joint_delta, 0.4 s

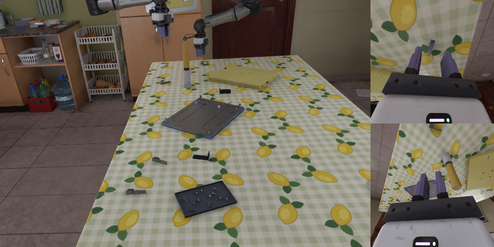R joints 80 56 -80 113 86 -94 38, 477 -271 279, 0 1 -100, -32 95 1, 18. L joints 74 21 -124 134 49 -75 -18, 227 74 70, 1 0 -100, -62 79 0, 44. Torso joints 370. Base. Camera 1872 -856 571, -80 38 -47, 46 89 -6

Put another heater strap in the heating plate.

R499500500502501500502500 L499500499501499499501500 B499500499
